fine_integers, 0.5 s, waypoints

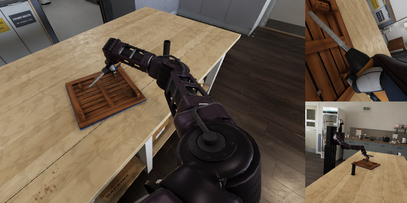R 621 -411 822, -9 -32 -94, 100 -4 -8, 0, tips 31 50 88, 17 31 69, 5 25 65, -7 21 62, -18 23 63. Base. Head -51 50. Camera 101 -63 1300, 41 -50 -77, -77 -63 0
62075,-41071,82199,21106,20507,-4290,0,3081,5006,8816,1656,3098,6899,474,2480,6504,-691,2132,6230,-1781,2256,6335,0,0,0,-8855,8729

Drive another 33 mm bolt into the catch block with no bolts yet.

60460,-40743,79310,23014,19886,-4476,0,2876,6064,8157,1763,3796,4397,376,3793,4630,-803,3523,4421,-1882,3256,3636,1,1,-1,-8853,8729
